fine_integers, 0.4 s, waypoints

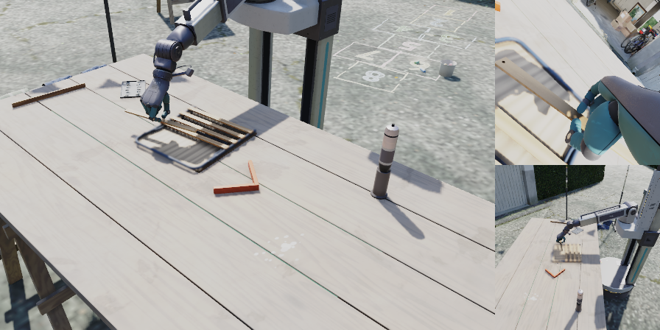R 733 197 68, -7 1 -100, 97 25 -6, 0, tips 18 35 104, 19 61 104, 7 32 71, -8 29 65, -17 31 58. Base. Camera 1571 1370 853, -61 -56 -56, -69 73 1
73334,19712,6773,-18829,-24348,506,0,1759,3460,10447,1851,6069,10412,672,3243,7145,-763,2920,6538,-1681,3061,5826,0,0,0

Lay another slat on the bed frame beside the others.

71146,26962,5822,-20076,-23087,730,31,1778,3968,10201,1937,5614,10182,669,3245,7169,-784,2957,6395,-1584,3074,5898,0,4,0
